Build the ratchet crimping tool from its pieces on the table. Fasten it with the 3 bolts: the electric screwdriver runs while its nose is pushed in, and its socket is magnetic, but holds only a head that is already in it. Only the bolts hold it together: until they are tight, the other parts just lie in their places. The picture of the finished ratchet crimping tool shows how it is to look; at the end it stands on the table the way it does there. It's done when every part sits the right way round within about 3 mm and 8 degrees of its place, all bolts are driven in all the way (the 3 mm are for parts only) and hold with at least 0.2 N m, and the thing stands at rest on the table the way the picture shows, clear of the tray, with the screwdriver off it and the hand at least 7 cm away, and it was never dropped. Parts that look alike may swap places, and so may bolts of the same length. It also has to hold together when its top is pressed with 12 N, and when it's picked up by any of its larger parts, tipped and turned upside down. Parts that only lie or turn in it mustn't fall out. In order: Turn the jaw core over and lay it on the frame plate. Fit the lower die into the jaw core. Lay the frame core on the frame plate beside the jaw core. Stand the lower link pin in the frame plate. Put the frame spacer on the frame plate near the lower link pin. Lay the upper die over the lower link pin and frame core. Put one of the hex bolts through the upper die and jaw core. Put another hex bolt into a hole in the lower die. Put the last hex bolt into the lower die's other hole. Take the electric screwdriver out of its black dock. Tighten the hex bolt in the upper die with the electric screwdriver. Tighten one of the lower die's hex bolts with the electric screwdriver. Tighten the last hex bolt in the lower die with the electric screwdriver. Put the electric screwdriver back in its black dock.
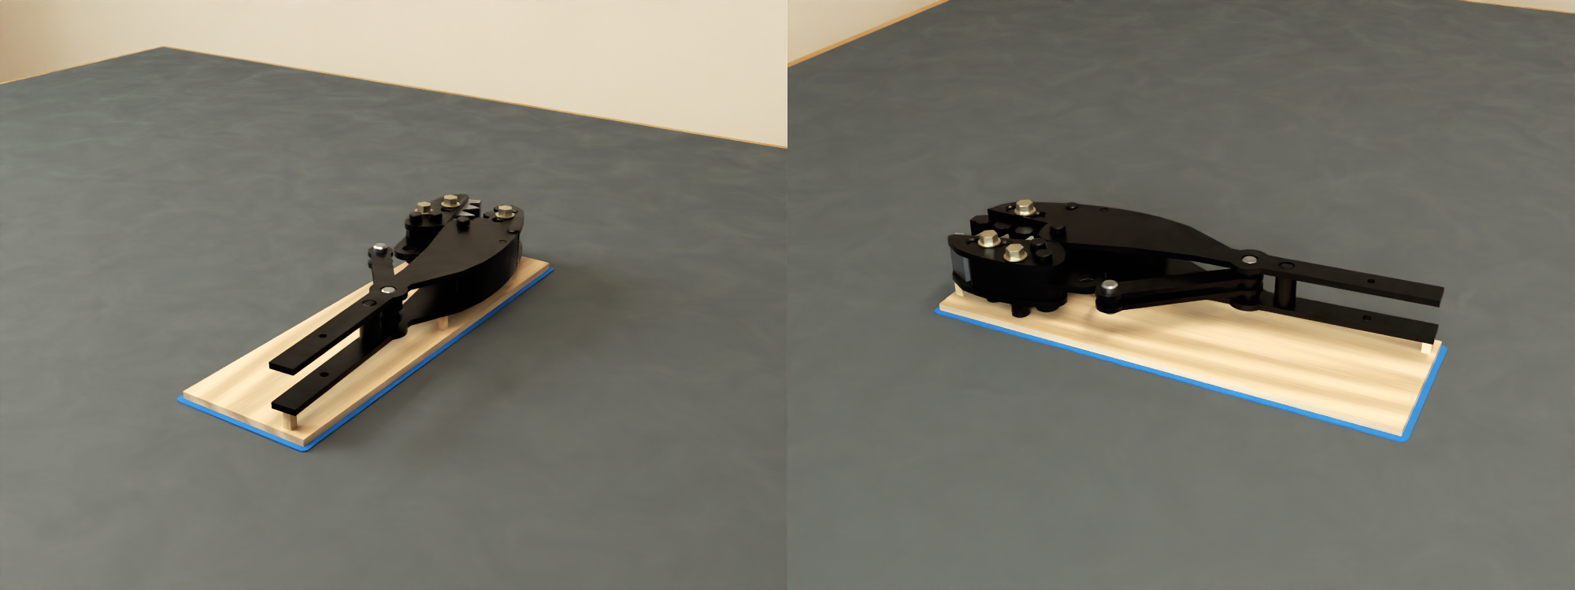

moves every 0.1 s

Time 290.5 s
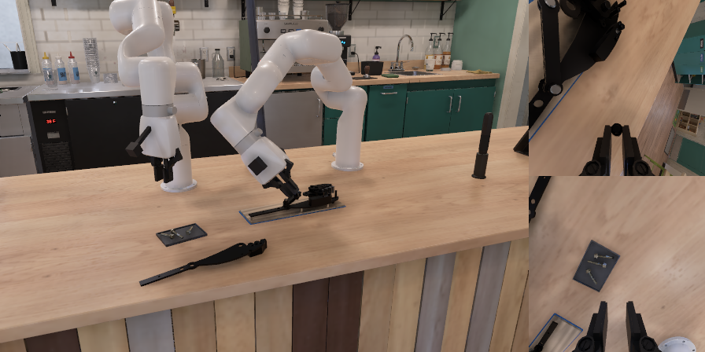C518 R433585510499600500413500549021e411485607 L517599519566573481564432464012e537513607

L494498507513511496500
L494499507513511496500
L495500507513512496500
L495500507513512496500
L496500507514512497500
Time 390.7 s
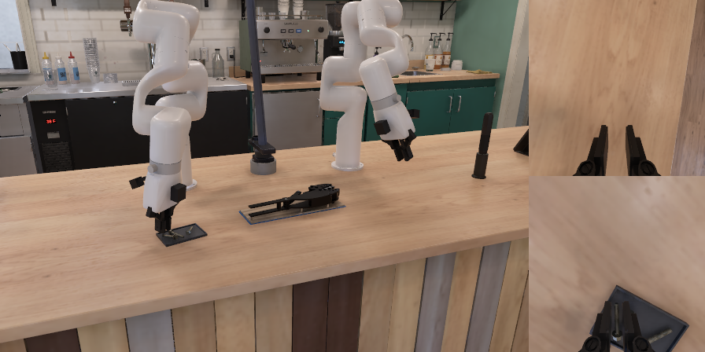C518 R433616499486599507549501587012e437487574 L603585551539592495549475417020e587483650

R500512500
R500508500
R501502498
hold
hold
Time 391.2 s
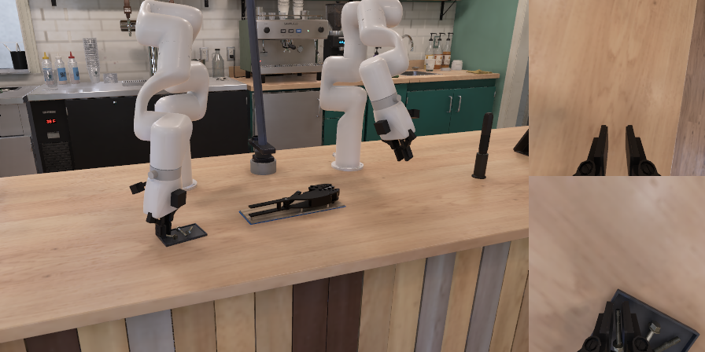C518 R433619499486599507549501587012e439488572 L603585551539592495549475417020e587483650

R501502500500499500488
hold
hold
hold
hold
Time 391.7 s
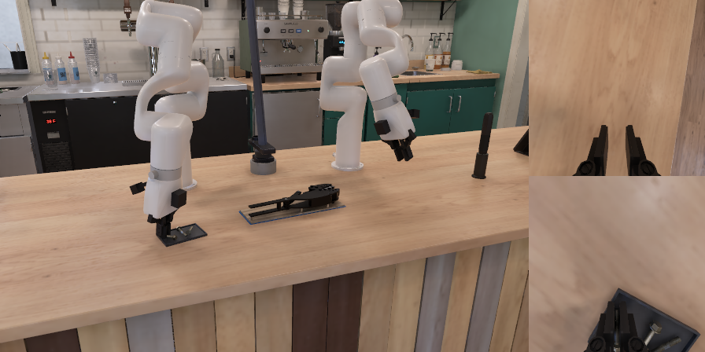C518 R433619499485599507549501587005e439489572 L603585551539592495549475417020e587483650

hold
hold
hold
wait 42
R500500501 L499499500500499501500
R500497502 L496498499499497502500
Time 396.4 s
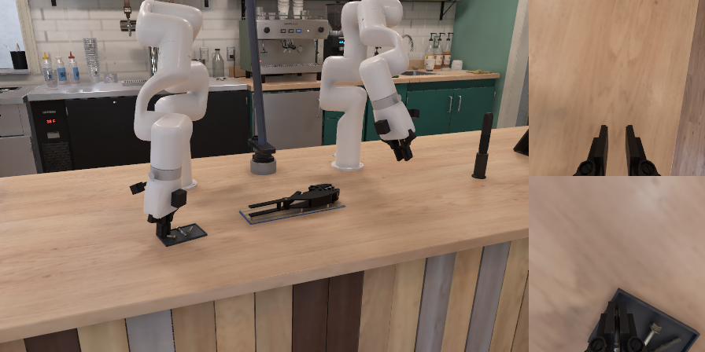C518 R433619499485599507548501588005e439488572 L603585551538593496551476417020e587483650

R500491502 L493495496498494503510
R501484500 L489492493497490505500
R502480499500500499500 L485490491496486507500
R505479500500500498500 L483490491496484508500
R514478501500499496500 L483490491497484508500
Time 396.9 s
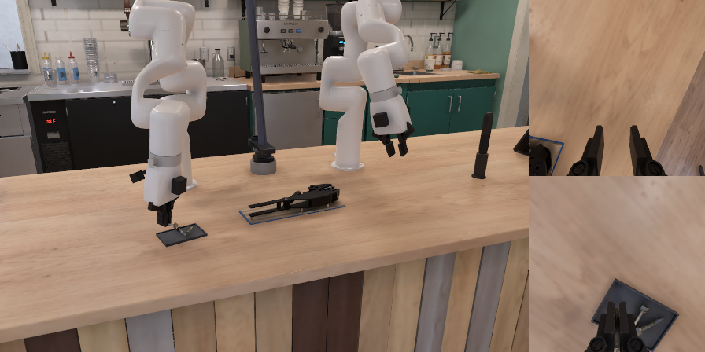C518 R434610500488599506548500588005e433486578 L595580547528596497571477433030e586483648

R527476503499498493500 L483489490498484508500
R537476505498497491500 L481489489498484508500
R542477508497496489500 L481491489498484508500
R545477508497495487500 L482494490498484508500
R544478507497495487500 L483493490499484508500
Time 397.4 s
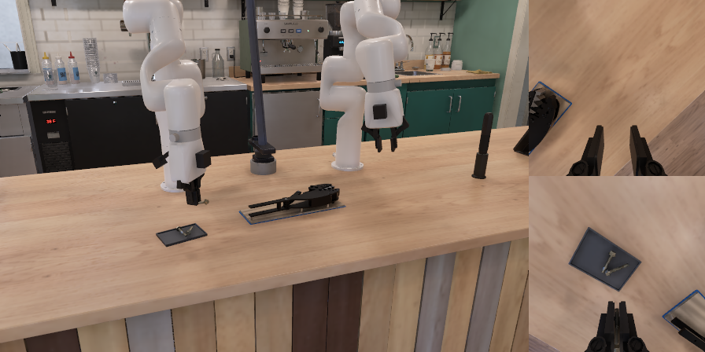C518 R456597503507600501541496591005e423483588 L585575541514599500590487459030e584483644

R546478509496495486500 L483494491500483508500
R547479509495496486500 L483493491500483507500
R549479509495496486500 L483493490500483507500
R550481510495495487500 L483493490500484508500
R549483511495496487500e490501502 L484494491501484508500
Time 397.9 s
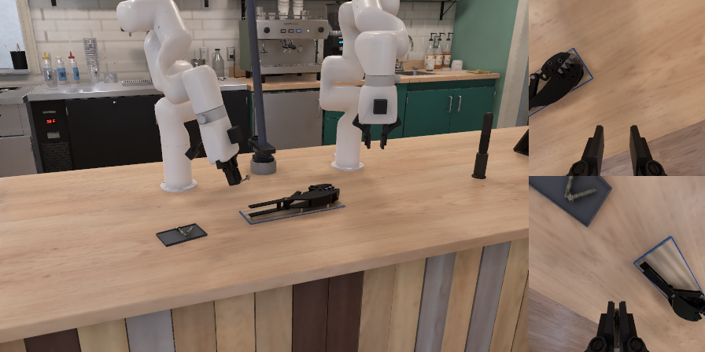C518 R482586509531595495532495595005e416483594 L576572536500600502599501489030e582483638

R549484512495496486500 L484494490502483507500
R549485511494496486500 L483494489502483507500
R549488509494496487500 L482494491503484507500
R546490507494496488500 L482493491503483507500
R538492506495497489500 L482493490503483507500
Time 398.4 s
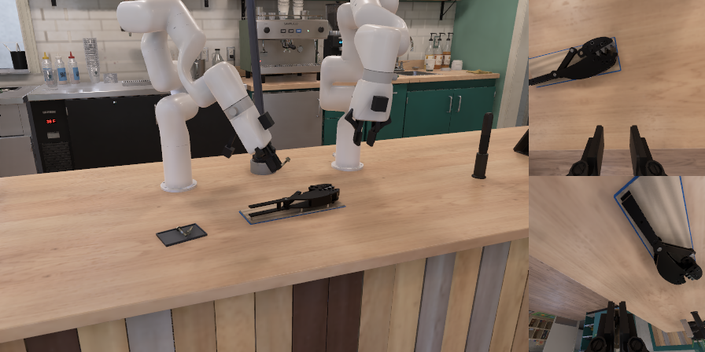C518 R508579514553584489524498597005e416483592 L566568530486599505597513522030e580484632

R529494504496498492500 L482494489504483507500
R518497503497499495500 L482495490505484507500
R509498501 L481496491505484507500
L482495491505484506500
R501500500 L482494491506484506500
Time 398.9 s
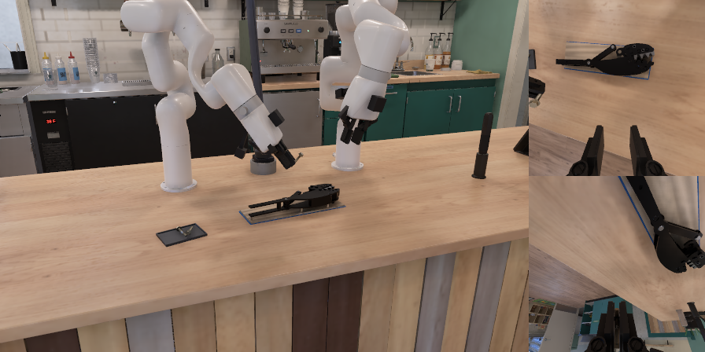C518 R515578515559580487522499597005e419483590 L556565525472596507583520552030e577486626

L483495490506484506500
L483496489506484506500
L484497491507485507500
L484497491508485507500
L484497490508485506500
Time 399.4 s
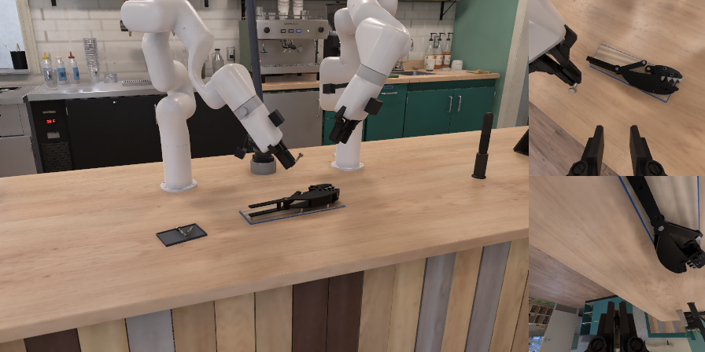C518 R515578515559580487522499597005e419483590 L547562519459591509561520577030e575489619

L482497490508485506500
L482499491509485506500
L482499491509485506500
L482500491510486506500
L484500491510487505500
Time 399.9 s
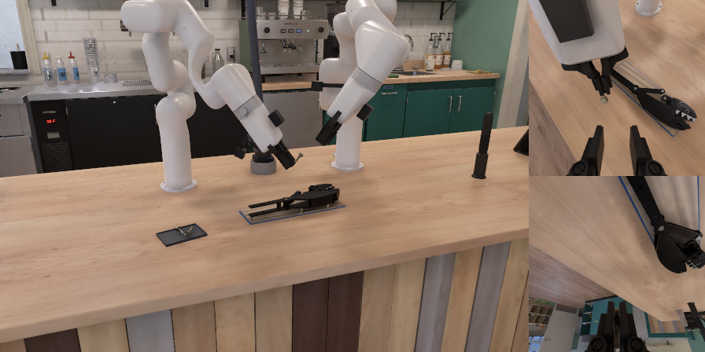C518 R515578515559580487522499597005e419483590 L538562514447584512538511592030e573492612

L485500491509487505500
L486500493508489504500
L491501496506493503500
L495499497503496502500
hold
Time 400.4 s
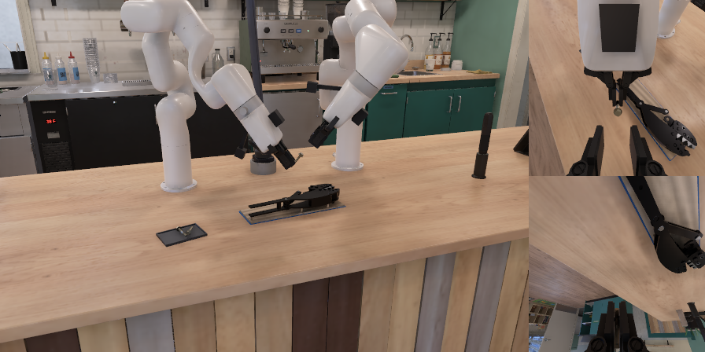C518 R515578515559580487522499597005e419483590 L532562511440579513521500598030e572495608

hold
hold
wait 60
L499502500
L496506501
L492511502e494501501
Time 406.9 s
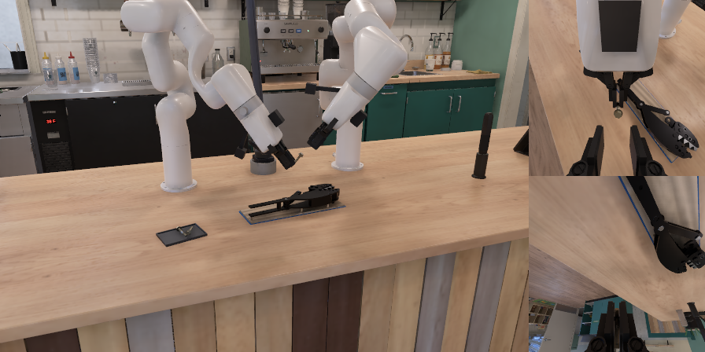C518 R515578515559580487522499597005e419483590 L531563511440579513521500598030e572495608

L489514503
L490515503
L490515502
L489513502
L492511503
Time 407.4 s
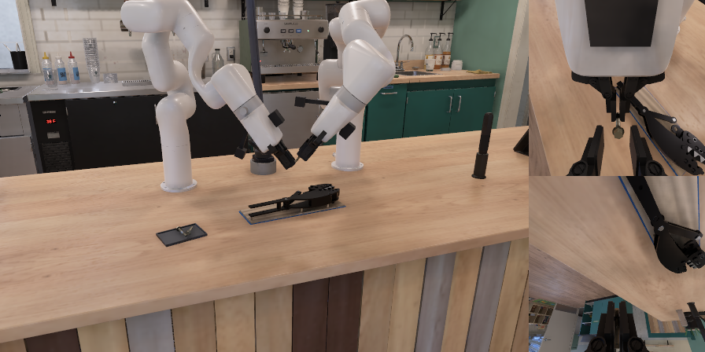C518 R515578515559580487522499597005e419483590 L525571512440579513522500598030e569496607

L495507501
L496505501
L498503500
hold
hold
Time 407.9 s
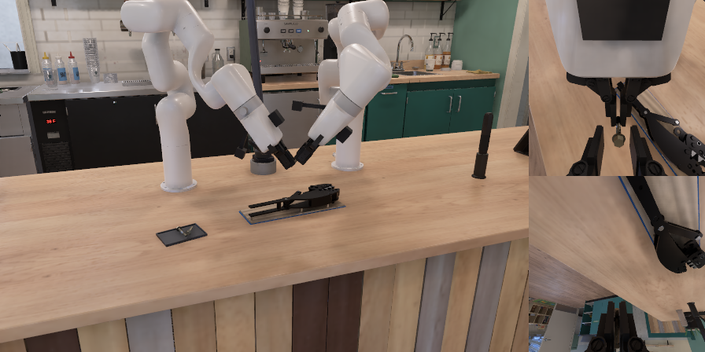C518 R515578515559580487522499597005e419483590 L523573513440579513521500598030e569496607

L500500500500500500470
hold
L500500500
hold
hold
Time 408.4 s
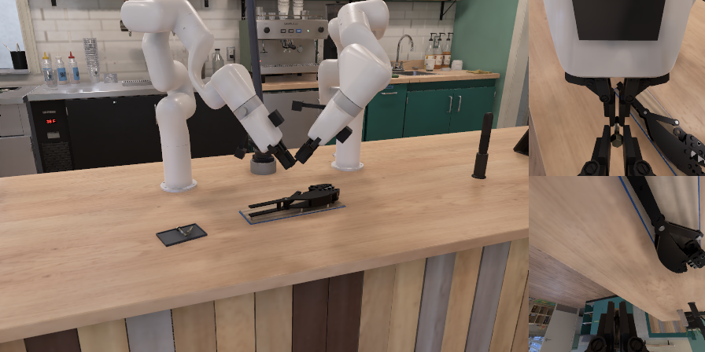C518 R514578515559580487523499597005e419483590 L523573513440579513521500598014e569496607

hold
hold
hold
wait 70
R500500501500499500514
R500500501500499500513
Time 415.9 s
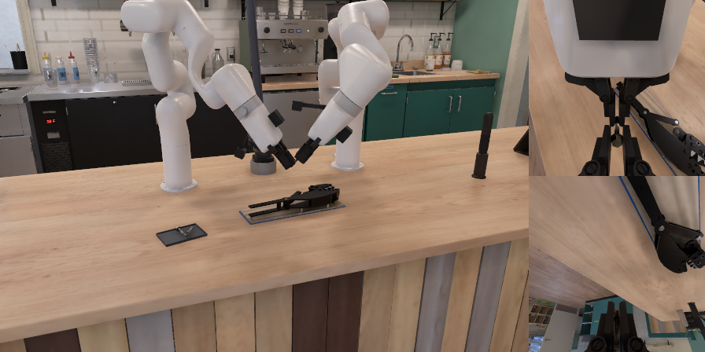C518 R514578515559580487522499597005e419483590 L523573513440579513521500598013e569496607

hold
hold
hold
R498498500
R496494500
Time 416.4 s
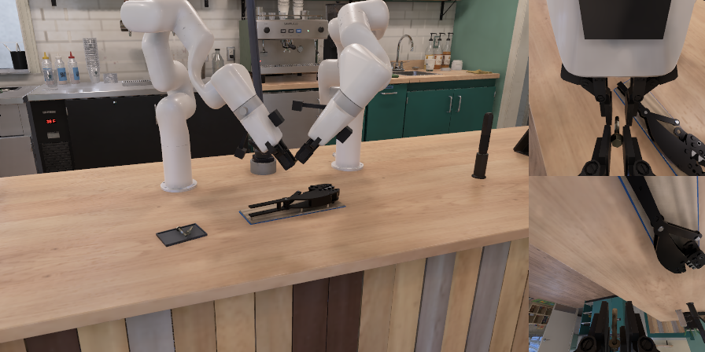C518 R514577516559580487522499598019e419483590 L523573512440579513521500598013e569496607

R492489501
R488483503
R482479501499499500500e471504512 L502500502499500498500
R477479501498497502500 L506500507499499496500
R470486498497494504500 L512502514499499493500
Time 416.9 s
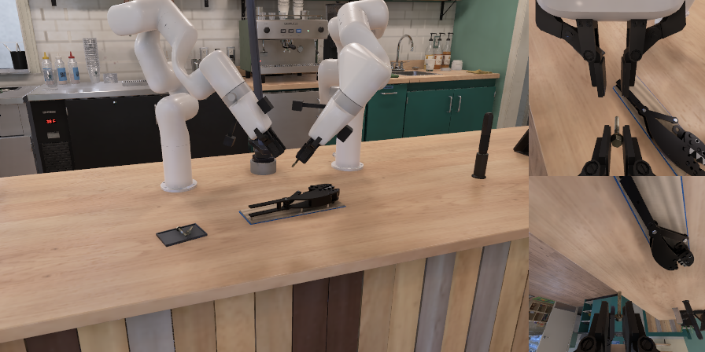C518 R506568516558580487520501598019e406485596 L525573514442581512521500598013e569495609

R466492496495490507500 L518506522498499489500
R460500492494488509500 L521509529497499485500
R459503490494486509500 L523511532497498483500
R457509489494485510500 L526516534497498483500
R457512489494485510500e494502502 L527521534497498483500
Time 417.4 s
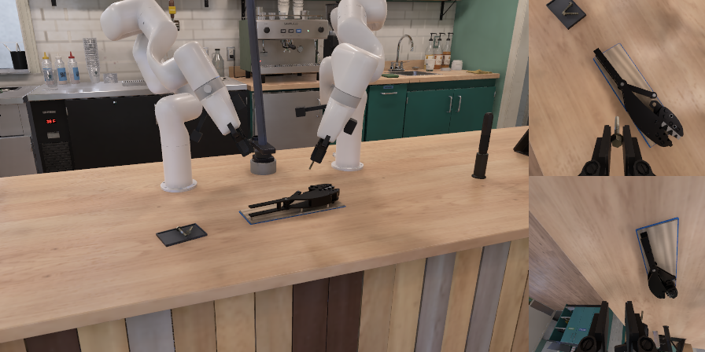C518 R487568512550586489499513599019e400487602 L535578527462592507518500598013e573487625

R459516490495485510500 L525523532497498483500
R459519488495485510500 L524524532497498483500
R460522488495485510500 L522525530497498485500
R461524489496486509500 L518527528497499487500
R469522491497488507500 L514526522497499489500
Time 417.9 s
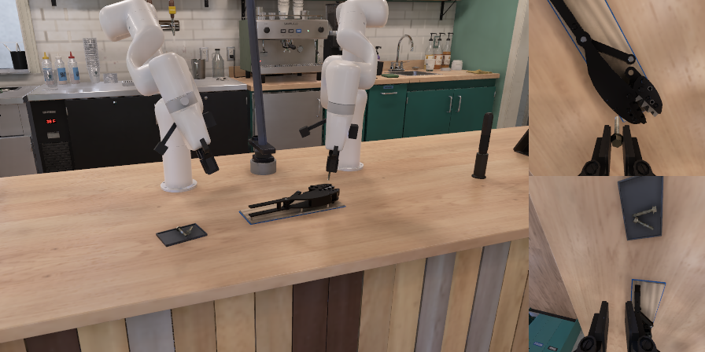C518 R462579505535593493465520591019e401487600 L549593546492600501514500599013e579484637

R481516494498492504500 L509522515498499493500
R493508497499496502500 L505514507499499496500
R497504499 L503510504
L501504501
hold
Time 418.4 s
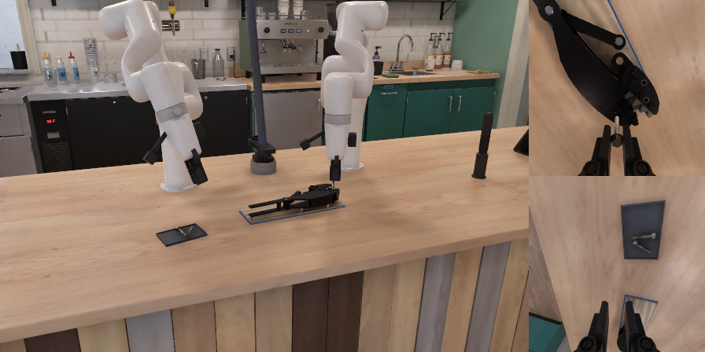C518 R457584503532595494457520588019e403486598 L552600550500600499513501599013e579484637

hold
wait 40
L500501500
L500503501
L500504501
L500504500
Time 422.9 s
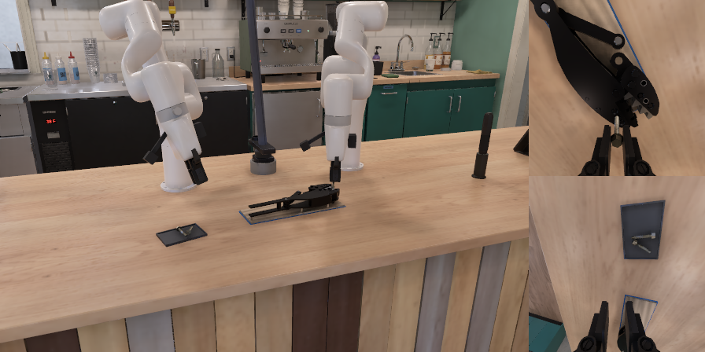C518 R457584504532595494457520588019e403486598 L552601551500600499513501599013e578484636

L501502500
L501501501
hold
L500501501
L499502501
L499502500
L500503499
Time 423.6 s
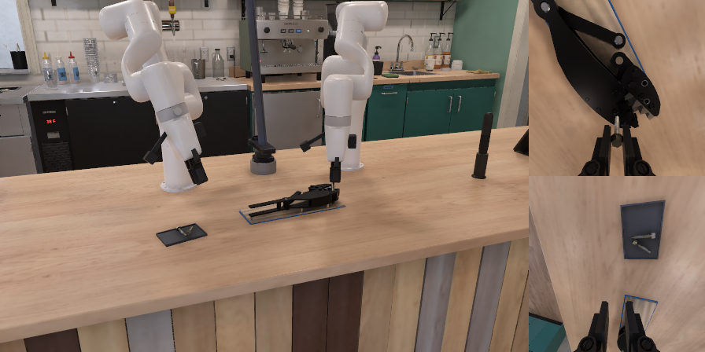C518 R457584504532595494457520588019e403486598 L552601550500600499513501599013e578484636

L501503500
hold
L501504502
L501504501
L500500500500500500500
hold
L500500500
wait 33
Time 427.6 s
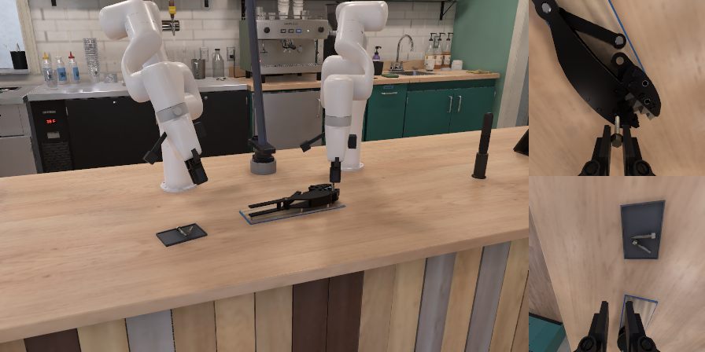C518 R457584504532595494457520588019e403486598 L552602550499600498513502599013e578484636

L500499501501500499500
L500497501
L500496501
L500495500
L500496500
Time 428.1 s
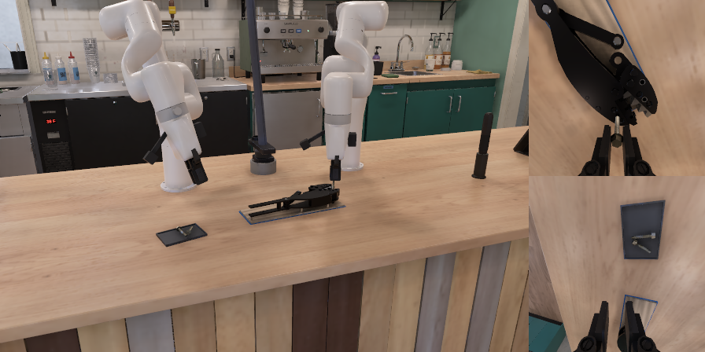C518 R457584504532595494457520588019e403486598 L552600551500600499513501599013e579484637

hold
hold
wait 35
L501500501499500501500
hold
L501501500499500500500
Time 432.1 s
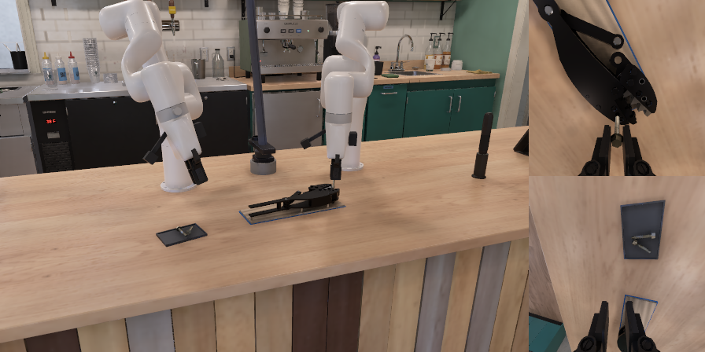C518 R457584504532595494457520588019e403486598 L552600551499600498513502599013e579483638

L500502500
L499503500
L499503500
L500503500
L501503501
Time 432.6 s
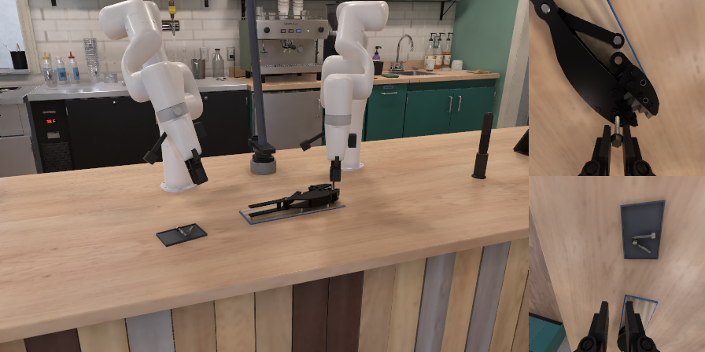C518 R457584504532595494457520588019e403486598 L552601551500600498513502599013e579484637

hold
hold
L499500501
L498500501
L498500499
L499500497
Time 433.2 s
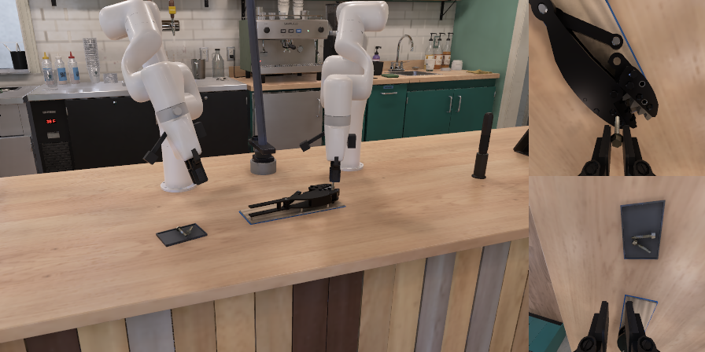C518 R457584504532595494457520588019e403486598 L552602551500600498513502599013e579484637

L501501497
L502501499
L503501500
L502501502
L500501502
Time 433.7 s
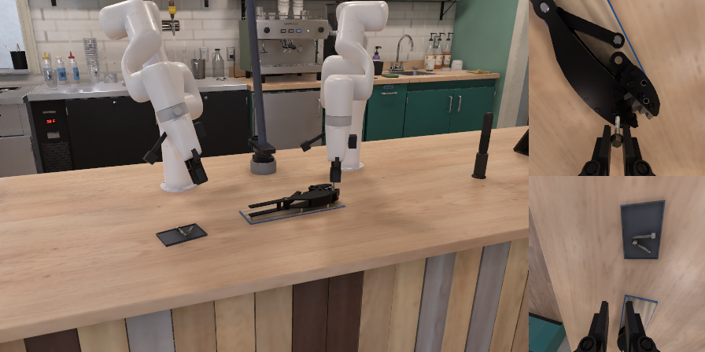C518 R457584504532595494457520588019e403486598 L552602551499600498513502599013e579484637

L499502501
L498502499
hold
L500500499
L501501499
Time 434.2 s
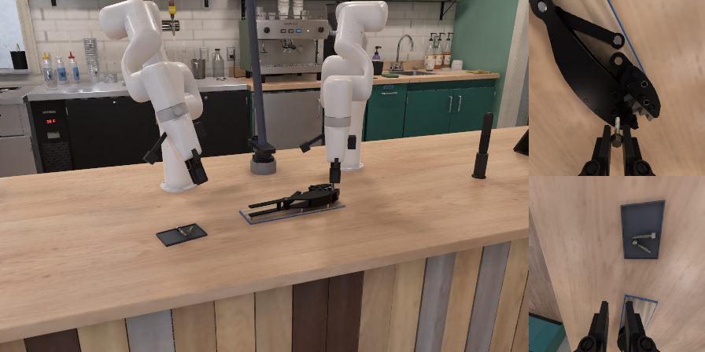C518 R457584504532595494457520588019e403486598 L552602551500600498513502599013e578484636

L501503499
L501504499
L501505500
L501505500
L501506500
